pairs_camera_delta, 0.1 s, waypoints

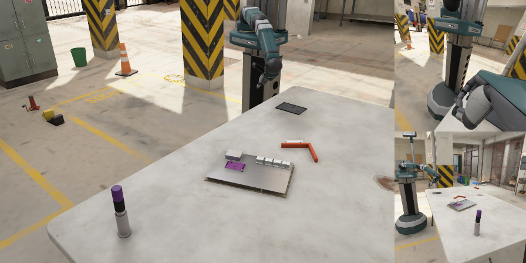R 334 -242 1834, -41 64 65, 52 -43 74, 0, tips 18 38 106, 19 51 108, 7 44 68. Base. Camera 815, -4 -88 -48

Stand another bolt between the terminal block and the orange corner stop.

position x=+14 y=+0 z=-1 rotation rx=+0.0 ry=-1.1 rz=-0.6 thumb thumb_x=+0 thumb_y=+2 thumb_z=-1 index index_x=+1 index_y=-2 index_z=-2 middle middle_x=+0 middle_y=+0 middle_z=+0 | base forward=+0 left=+0 turn_left=-0.3
